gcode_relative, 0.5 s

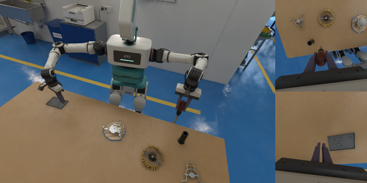R 400 -448 95, 1 12 -99, -47 -88 -11, 9. L 470 399 289, 0 0 -100, -20 -98 0, 35. Base. Camera 1089 166 954, -73 -5 -68, -13 99 7

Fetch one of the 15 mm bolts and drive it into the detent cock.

T1 G91 G1 X-7.9 Y-29.3 Z-14.0 A0.5 B4.3 C-30.3 S9.6
T2 G91 G1 X0.0 Y0.0 Z0.0 A0.0 B0.0 C0.0 S25.0
